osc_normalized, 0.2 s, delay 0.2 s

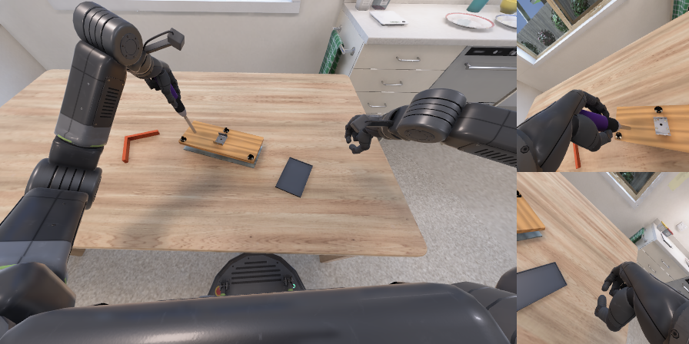R 433 -299 162, -1 0 -100, 100 0 -1, 1, tips 17 35 106, 18 59 107, 6 43 74, -10 40 66, -21 39 60. L 587 218 233, -1 -7 -100, -99 -17 3, 23, tips 14 -27 124, 24 -64 125, 7 -66 125, -10 -43 56, -22 -42 51. Base. Head -3 53. Camera 107 -5 560, 53 -4 -85, -6 -100 0

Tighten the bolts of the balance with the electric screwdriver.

[0.000, 0.000, 0.000, 0.000, 0.000, 0.000, 0.97, 0.000, 0.000, 0.000, 0.000, 0.000, 0.000, 0.000, 0.000, 0.000, 0.000, 0.000, 0.000, 0.000, 0.000, 0.000, -0.019, 0.043, -0.020, 0.059, 0.011, 0.035, 0.83, 0.000, 0.000, 0.000, 0.000, 0.000, 0.000, 0.000, 0.000, 0.000, 0.000, 0.000, 0.000, 0.000, 0.000, 0.000, 0.000, 0.000, 0.000, 0.000, 0.000]
